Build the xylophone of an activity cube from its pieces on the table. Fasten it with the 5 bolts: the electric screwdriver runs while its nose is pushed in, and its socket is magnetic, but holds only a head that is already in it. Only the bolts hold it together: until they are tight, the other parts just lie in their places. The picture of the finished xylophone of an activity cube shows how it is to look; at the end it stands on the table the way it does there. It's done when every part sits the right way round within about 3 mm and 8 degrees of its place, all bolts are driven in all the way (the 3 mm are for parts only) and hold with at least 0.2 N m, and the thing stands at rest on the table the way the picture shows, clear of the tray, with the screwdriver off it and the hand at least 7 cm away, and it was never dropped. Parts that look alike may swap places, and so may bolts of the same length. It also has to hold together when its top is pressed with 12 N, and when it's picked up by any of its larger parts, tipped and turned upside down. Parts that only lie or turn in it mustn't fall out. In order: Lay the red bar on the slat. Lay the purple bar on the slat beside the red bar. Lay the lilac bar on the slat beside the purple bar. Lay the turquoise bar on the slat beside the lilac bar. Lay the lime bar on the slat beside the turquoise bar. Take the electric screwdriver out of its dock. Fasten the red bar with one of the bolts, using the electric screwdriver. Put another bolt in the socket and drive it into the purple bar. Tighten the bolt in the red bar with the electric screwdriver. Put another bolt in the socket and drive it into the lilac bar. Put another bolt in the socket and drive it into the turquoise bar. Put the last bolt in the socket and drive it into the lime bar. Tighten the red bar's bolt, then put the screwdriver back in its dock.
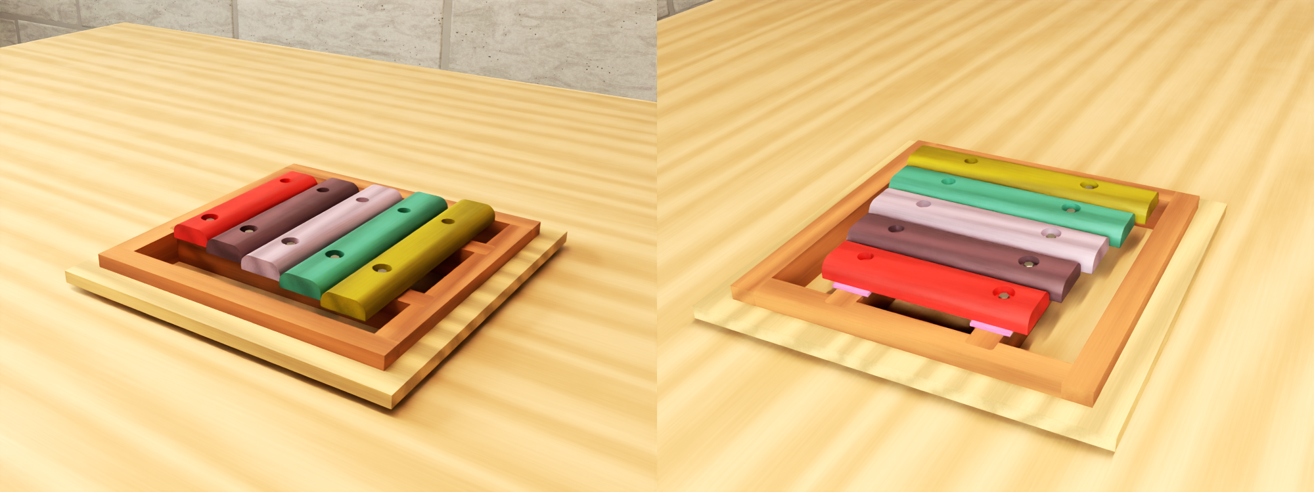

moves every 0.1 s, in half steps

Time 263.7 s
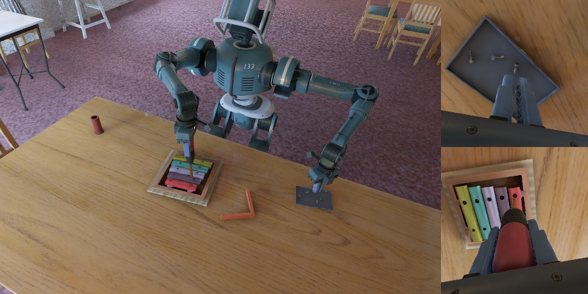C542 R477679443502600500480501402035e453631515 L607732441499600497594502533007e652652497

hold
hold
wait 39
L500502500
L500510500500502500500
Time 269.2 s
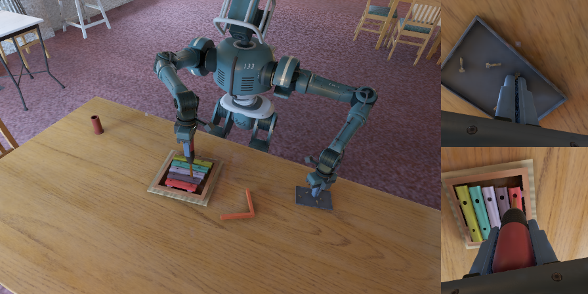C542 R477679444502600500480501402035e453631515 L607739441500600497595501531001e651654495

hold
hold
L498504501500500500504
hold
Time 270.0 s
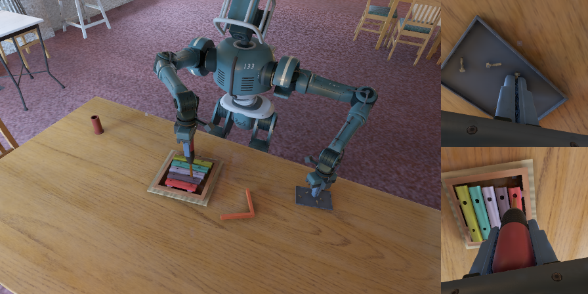C542 R477679444502600500480501402035e453631515 L607739441500600496595501531002e651654495

hold
hold
hold
hold
hold
L500504500501500502490
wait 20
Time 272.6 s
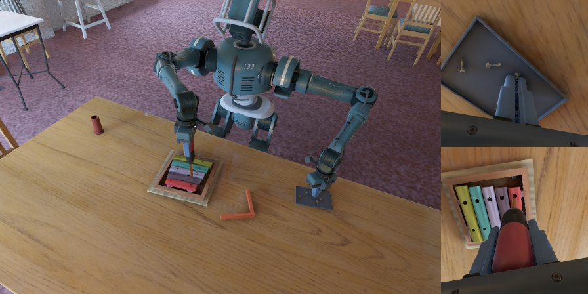C542 R477679444502600500480501402035e453631515 L607739441499600497595502531002e651654495

R502490499 L498494501
R502478499 L498480501
R503472501 L498466501
R504476504 L495458503503498501500
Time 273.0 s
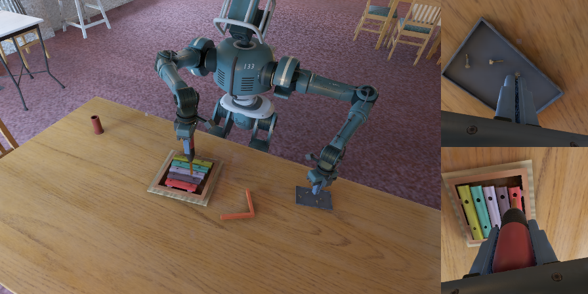C542 R477675444502600500480501402035e454629515 L607734441499600497595502531002e652653496

R519482511500504500500 L487458504505496506500
R534484519500510500500 L479462508509496509500
R554482531500520500500e503472510 L469466513513494513500
R568482542500530500500 L458472519518490518500
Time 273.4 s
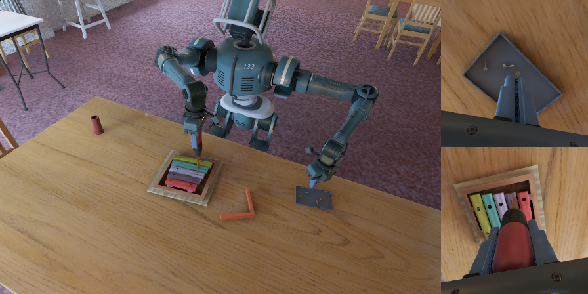C542 R486672449501600500470500405035e454625516 L601726443491600504593507536002e652652497

R580484547500538500500 L450476521521488521500
R587484548500544500500 L440480523525488523500
R587484548500546500500 L433484527526488525500
R592484550502546499500 L427486532529486528500
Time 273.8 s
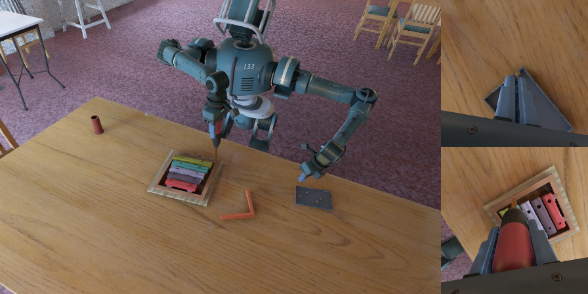C542 R504669459501600500441500419035e457619518 L588722448473594521587515546002e650654493

R587486548502542499500 L419490536534484528500
R577490542500538500500 L414492534537484529500
R563492538500532500500 L408494535542484530500e475516463
R555494533500524500500 L402492538546484533500
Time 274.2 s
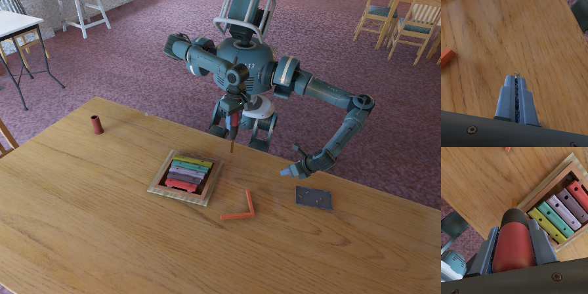C542 R518668468500600500424500435035e464614518 L572720455453579539579517559002e646658487

R539494525500514500500 L400490537547484532500
R527496518 L402492538548486530500
R516500510 L402490536548488530500
R506508504 L401490534550490529500e454544462
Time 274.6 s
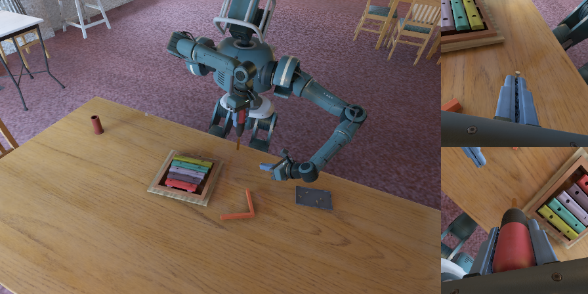C542 R525668472500600500420500440035e468612518 L548718463432545558568509573002e638665480

R500508500e501502502 L408490530546492526500
L418490528538494523500e457552477
R500498500 L430492526525496514500e466552490
L439498521515498508500
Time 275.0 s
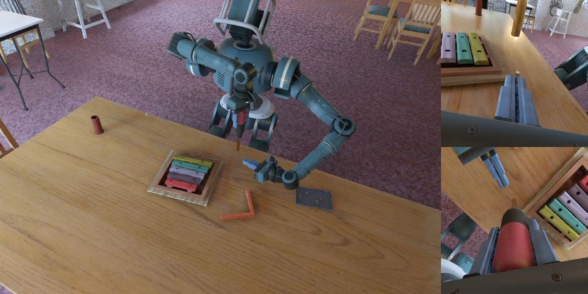C542 R525669472500600500420500440035e468613519 L531716469425519564565500576002e629675474

R500498500500502500500 L454500516e479530497
L470500511
L483500506e492516502
L492500502
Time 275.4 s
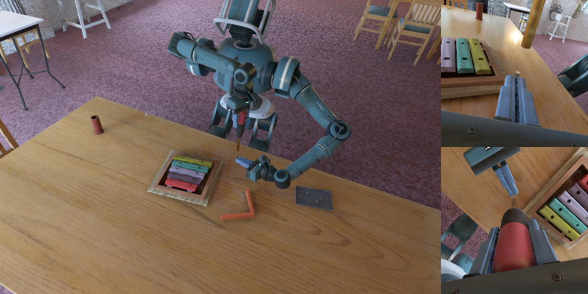C542 R525669472500600500419500441035e468612518 L525716471425518564565499576002e626680474

hold
hold
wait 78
R500502500
R501512497
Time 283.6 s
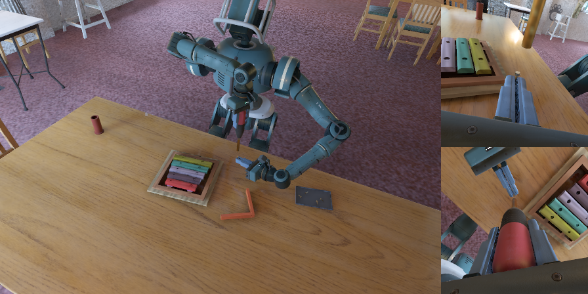C542 R525669472500600500419500441035e468612518 L525716471425518564565499576002e626681474

R502520495
R503526496
R503526496503500501500
R502518499
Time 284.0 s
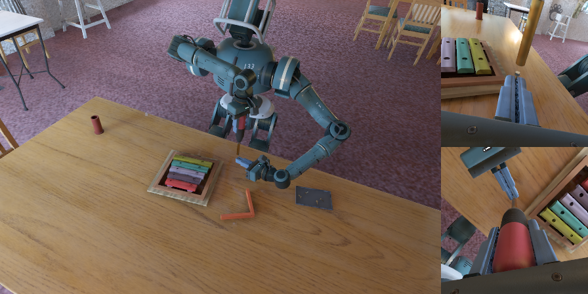C542 R525675471500600501419500441035e469615517 L525716471425518564565499576002e626681474

R500510500
R500506500 L500498500
R500504500498496501500
R502502499498492501500
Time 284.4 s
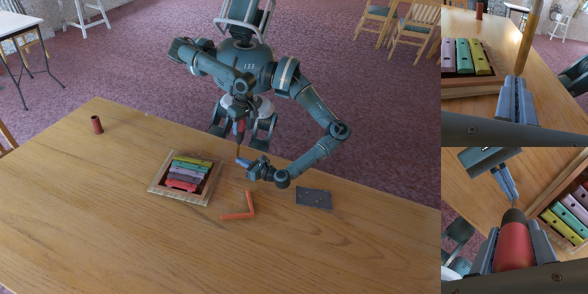C542 R525677471500600501420500441035e469616516 L525716471425518564565499576002e626681474

R501498502500486500500 L500500500
R498498501500484500500
R498498501500480500500
R500498500500478500500
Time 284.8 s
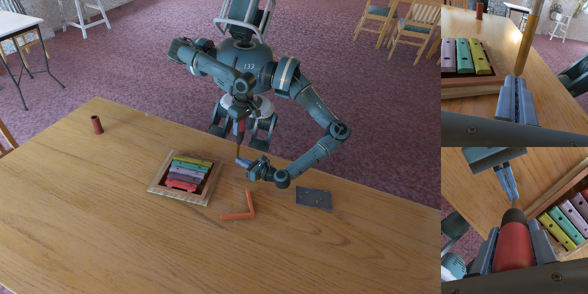C542 R525677471500600500428500431035e468617516 L525716471425518564565499576002e626681474

R502498499500476500500
R502500499500476500500
R501500502500472500500
R500498500500466500500
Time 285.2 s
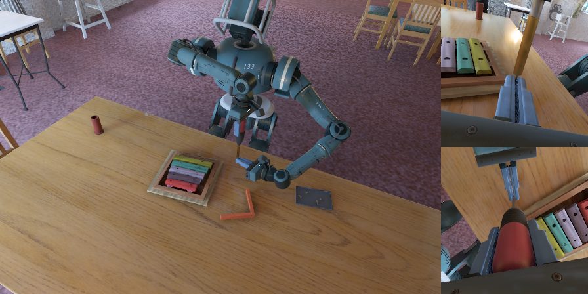C542 R525677470499600500442500419035e468618515 L525716471425518564565499576002e626681474

R500496500502462499500
R500498500502462499500
R501498502499460498500
R501498502499462498500
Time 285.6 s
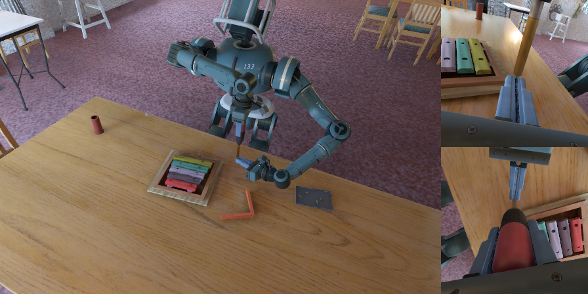C542 R525677470499600500467500405035e467620515 L525716471425518564565499576001e626681474

R500498500502462499500
R500498500502462499500
R500498500502460499500e498502501
R500496500502460499500
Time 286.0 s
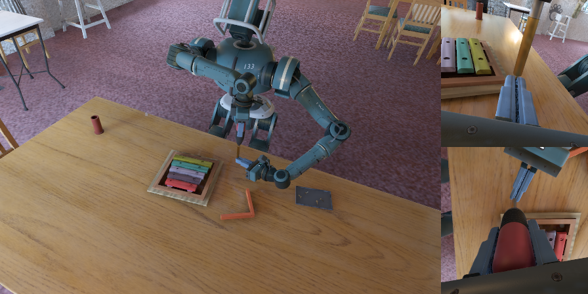C542 R526677470500600501496501400035e466621514 L525716471425518564565499576001e626681474

R500496500500462500500
R501498502500462500500
R501498502502462499500
R500498500502462499500
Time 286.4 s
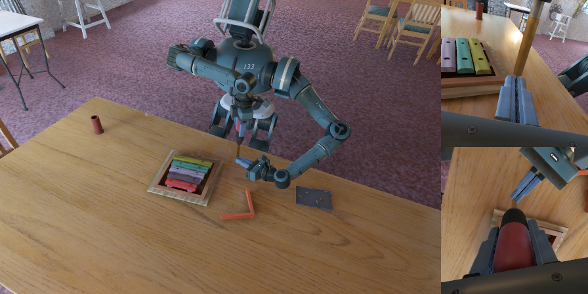C542 R526677469500600500521500402035e466623514 L525716471425518564565499576001e626681474

R500498500502462499500
R501498502502462499500
R501498502502472499500
R501498502500490500500
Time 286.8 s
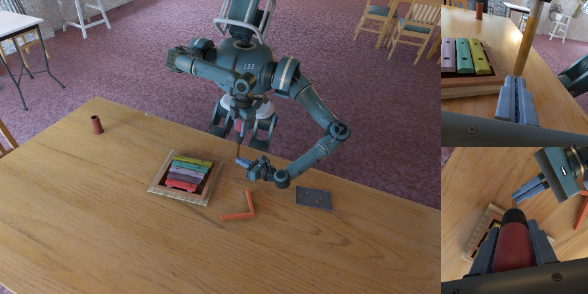C542 R526677469500600501548501412035e466624513 L525716471425518564565499576002e626681474

R500498500502506499500
R500498500502512499500
R500498500502512499500
R501498502500512500500
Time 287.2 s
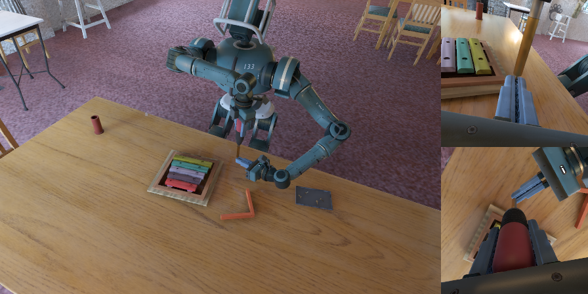C542 R526677469500600501543501410035e466624513 L525716471425518564565499576002e626681474

hold
R501498502500498500500
R501498502502494499500
hold
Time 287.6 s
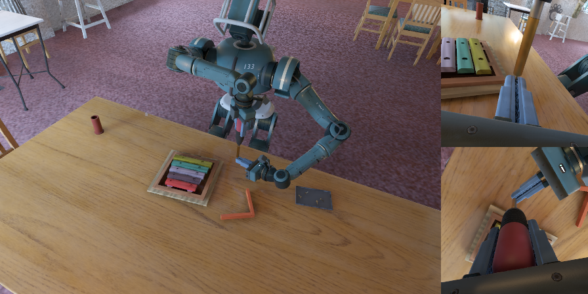C542 R526677469499600501542501409035e466624513 L525716471425518564565499576002e626681474

hold
hold
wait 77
L500500500500500500514
L500500500500500500507
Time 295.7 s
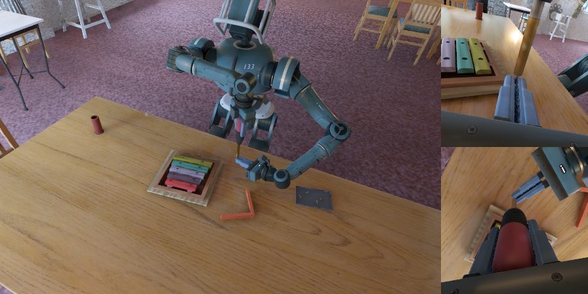C542 R526677469500600501543501410035e466624513 L525716471425518564565499576008e626681474

hold
L500500500
R500494500
R497484499
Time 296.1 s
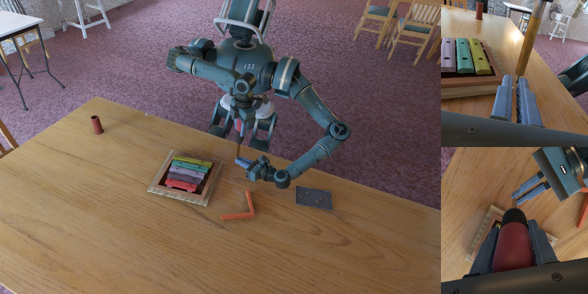C542 R526677469500600502543501410035e466624513 L525716470425518564565499576007e626681474

R497476499
R495474498498500501500
R488478495 L496500497
R473486487500506500500 L488502490e488512499
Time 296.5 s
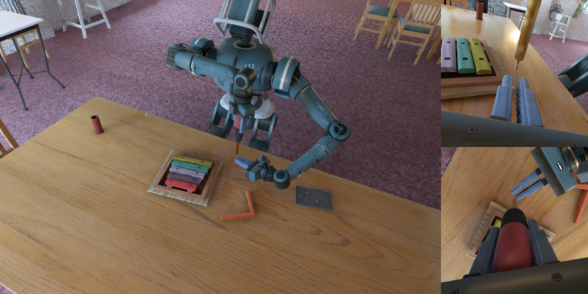C542 R524672468500600501543501409035e466622514 L524716470425518564565499576007e625681474

R454494476500512500500 L478504478499498498500
R434504466500522500500 L462508465496496493500e467526492
R419510458500532500500 L449512452493492490500
R409512452500538500500 L437514442491488487500
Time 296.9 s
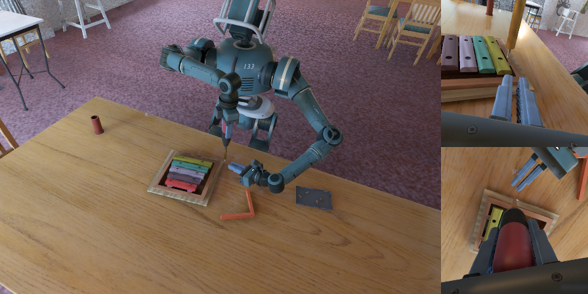C542 R510674461500600501525501403035e459624515 L516718462424524560561499579007e618686472

R405514449500540500500 L428512431489484483500
R405516449498540501500 L421512428487482482500
R411520451498536501500 L423514427487484482500
R420520455500534500500 L428514428487484482500
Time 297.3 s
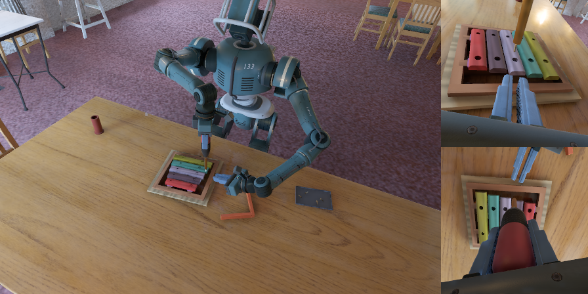C542 R490678450500600501497501400035e453627515 L499721446422539549552498585007e604685465

R429522462500530500500 L434514435489484483500
R445524470498524501500 L442514442491486487500
R460524478498516501500 L452512453490488489500
R472524485 L462510463494492492500
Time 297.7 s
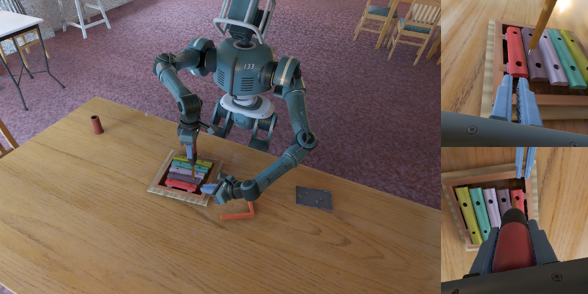C542 R478684444500600500481501402035e452632514 L488724435422549539544499590007e589683462

R483524493500502500500 L474506475496496496500
R494522496 L483508484
R500518500 L491512491
R503508501 L496514497
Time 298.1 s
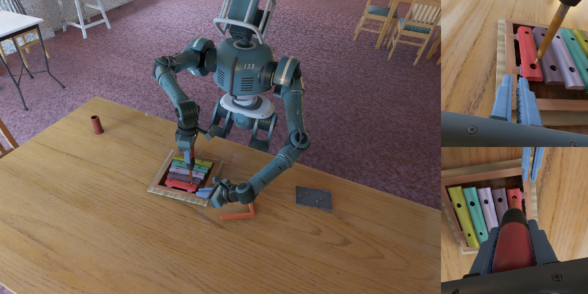C542 R477688443500600500481501402035e451635514 L484726432422550537543500590007e583683461

L500514500
L501510502
R503498501
hold
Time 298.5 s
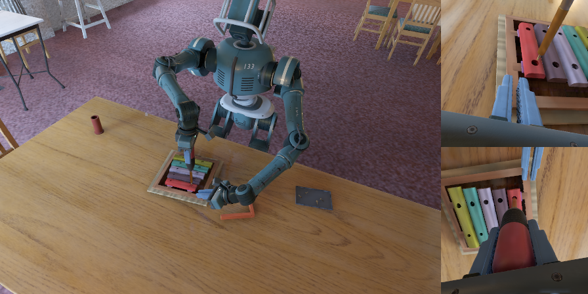C542 R477689444500600500481501402035e451635514 L485728432422550537543500590007e582684462

hold
hold
hold
hold
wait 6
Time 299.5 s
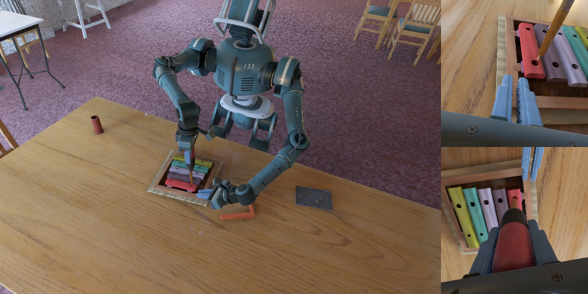C542 R477689444500600500481501402035e451635514 L485728432422550537543500590007e582684462

L500500500
hold
hold
hold
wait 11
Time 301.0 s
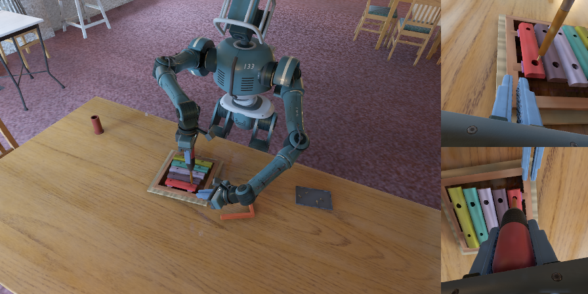C542 R477689444500600500481501402035e451635514 L485728432422550537543500590007e582684462

hold
hold
hold
hold
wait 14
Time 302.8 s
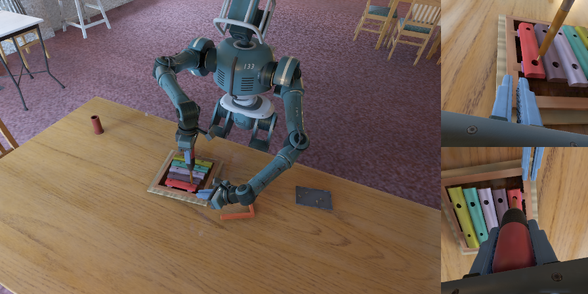C542 R477689444500600500481501402035e451635514 L485728432422550537543500590007e582684462

hold
hold
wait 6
R498502501
R496508500
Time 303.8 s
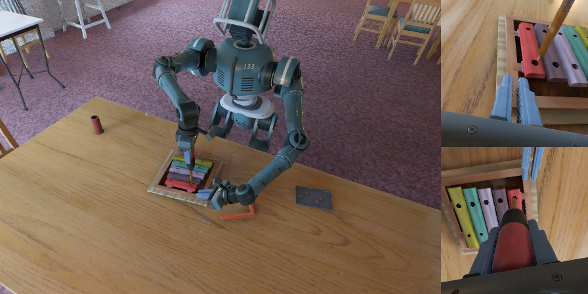C542 R477689444500600500481501402035e451635514 L485728432422550537543500590007e582684462

R494510501
R496510502
R499508503
R501506502
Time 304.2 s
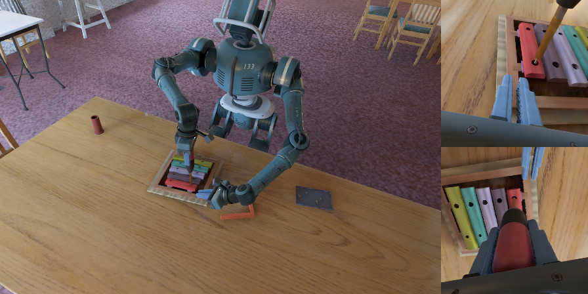C542 R476691444500600500481500402035e450636514 L485728432422550537543500590007e582684462

R500502500
R501500497
R502500499
R504498503
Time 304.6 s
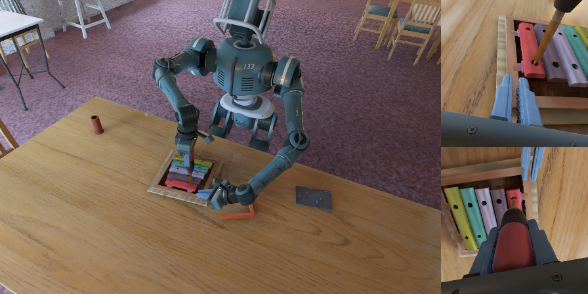C542 R476692443500600500481501402035e451637514 L485728432422550537543500590007e582684462

R499498503
hold
hold
R499498498
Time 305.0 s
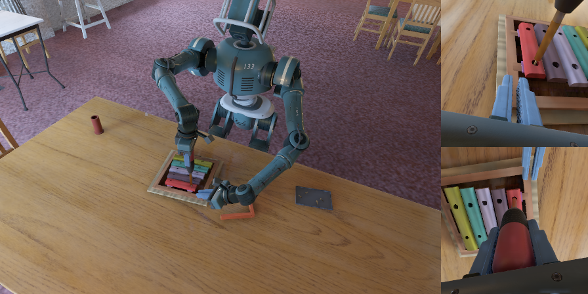C542 R476692444500600500481501402035e450637514 L485728432422550537543500590007e582684462

R501498497
R504500500
R504498503
R500496504
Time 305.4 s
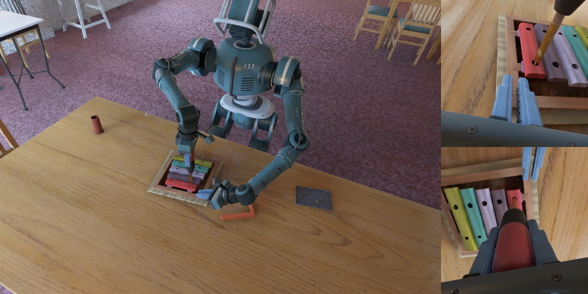C542 R477693444500600501481501402035e451637514 L485728432422550537543500590007e582684462

R499496503
R498500501
R499500498
hold
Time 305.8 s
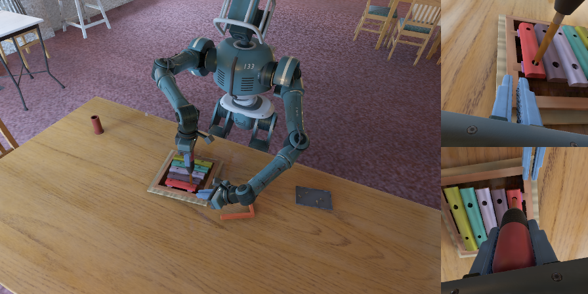C542 R476693444500600500481500402035e450637514 L485728432422550537543500590007e582684462

hold
hold
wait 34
R501500502 L499506503
R499502503 L497514504
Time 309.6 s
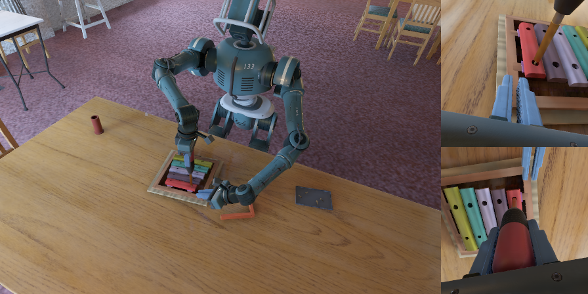C542 R477693444500600500481501402035e450637514 L485728432422550537543500590007e582685462

R498504501 L496516504
R500504500 L496512506
R500504500
R500504500 L499504503
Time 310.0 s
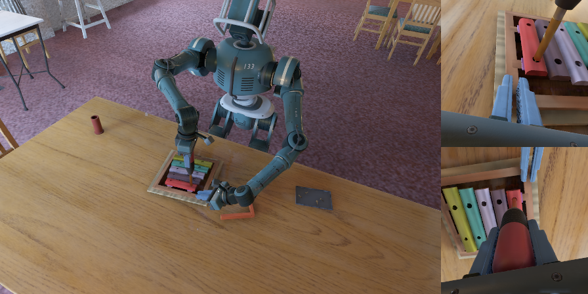C542 R476694444500600500481500402035e450638514 L484731433422550537543500590007e581686462

R500504500e504496500
R500508500 Le502498499
R500510500
R500512500
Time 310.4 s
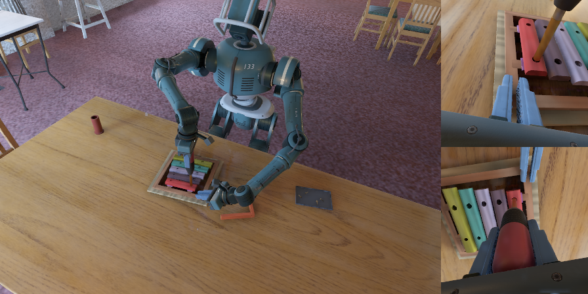C542 R476694444500600500480500402035e450637514 L484731433422550537543500590007e581686462

R500512500
L500502500
hold
R502508499
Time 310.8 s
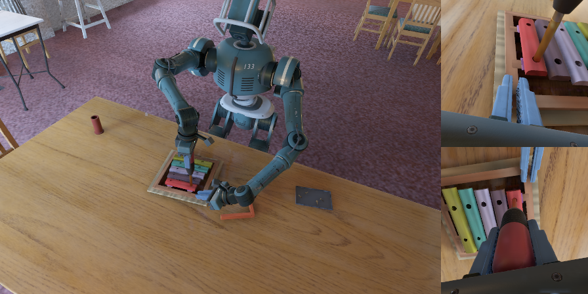C542 R477695444501600500481501402035e450637514 L484731433422550537543500590007e581686462

hold
hold
R500508500
R499510498502502499500
